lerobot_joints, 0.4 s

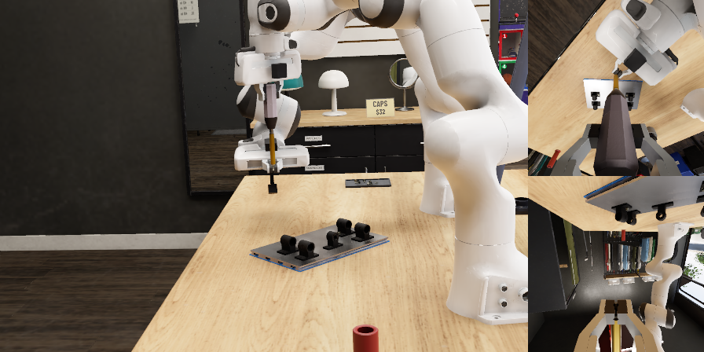R joints 16 24 -16 129 80 88 -153, 522 -159 174, -17 96 -22, -99 -17 0, 3. L joints 53 24 -7 79 3 76 5, 521 -148 369, 0 0 -100, -66 -75 0, 33. Camera 285 1829 600, 13 -97 -22, -99 -12 -5
{"right_j1.pos": 16.2, "right_j2.pos": 23.5, "right_j3.pos": -15.6, "right_j4.pos": 128.9, "right_j5.pos": 79.9, "right_j6.pos": 87.9, "right_j7.pos": -152.6, "right_grip.pos": 3, "left_j1.pos": 53.4, "left_j2.pos": 24.5, "left_j3.pos": -7.3, "left_j4.pos": 79.5, "left_j5.pos": 3.3, "left_j6.pos": 76.2, "left_j7.pos": 4.8, "left_grip.pos": 41}

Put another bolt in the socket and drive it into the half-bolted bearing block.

{"right_j1.pos": 16.2, "right_j2.pos": 23.5, "right_j3.pos": -15.6, "right_j4.pos": 128.9, "right_j5.pos": 79.9, "right_j6.pos": 87.9, "right_j7.pos": -152.6, "right_grip.pos": 29, "left_j1.pos": 53.4, "left_j2.pos": 24.5, "left_j3.pos": -7.3, "left_j4.pos": 79.5, "left_j5.pos": 3.3, "left_j6.pos": 76.2, "left_j7.pos": 4.8, "left_grip.pos": 28}
